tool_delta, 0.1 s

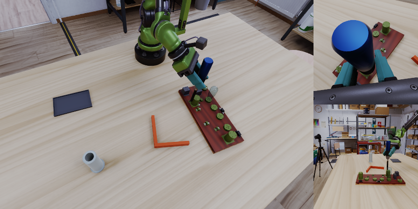R 189 414 389, 70 65 -29, -38 0 -93, 36. Camera 588, 6 83 56, 100 -7 0

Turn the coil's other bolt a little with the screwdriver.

R502501497500500500464
